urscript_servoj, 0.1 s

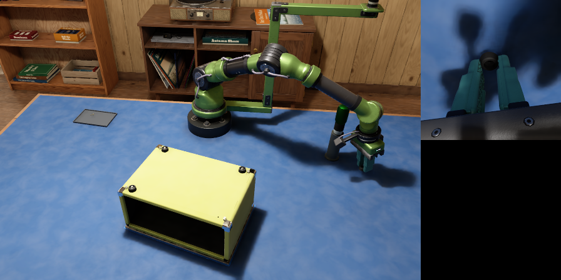R joints -47 57 32 67 -38 63 -59, 215 534 37, -10 19 -98, -89 -46 0, 20. Camera 1140 166 814, -78 -11 -61, -13 99 -1
servoj([-0.8240, 0.9918, 0.5626, 1.1746, -0.6601, 1.1065, -1.0239])
rq_move(202)

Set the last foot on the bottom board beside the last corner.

servoj([-0.7221, 0.9086, 0.5644, 1.2837, -0.6252, 1.0732, -1.0030])
rq_move(209)
